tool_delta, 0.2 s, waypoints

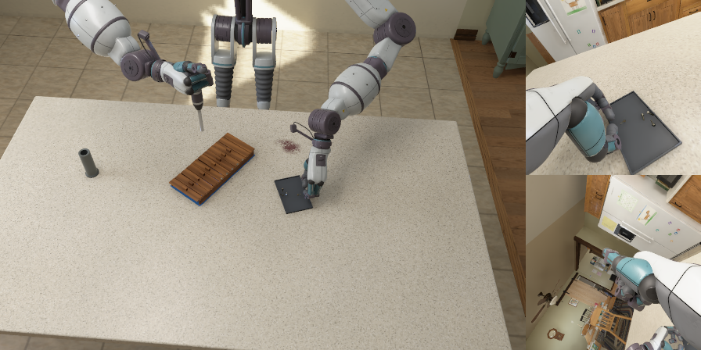R -109 864 1076, 97 -8 21, 22 3 -98, 0, tips 85 117 98, 32 44 80, 7 43 72. L 159 1357 1039, -22 98 -3, -14 0 99, 1, tips 24 -43 133, 27 -74 136, 9 -54 93. Base. Camera 1376, 1 77 63, 100 -1 0

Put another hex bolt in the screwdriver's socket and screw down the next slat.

R501500500500499500500t498501500i500502496m500504497 L502499501500500500499t500500500i500500499m500500499 B500500500
